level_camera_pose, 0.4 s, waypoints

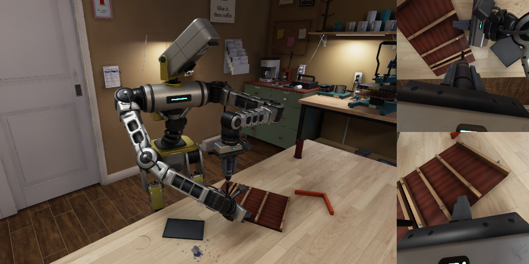R 197 656 794, 66 62 42, 54 -1 -84, 0. L 122 493 855, 0 100 0, -91 0 -42, 29. Base. Camera 679, 0 36 93, 100 0 0
R549664448566562542554499416000 L530623464500600500409500458029 B500500500

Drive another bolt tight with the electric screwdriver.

R548667448565564541554499416000 L541623457500600500409500458000
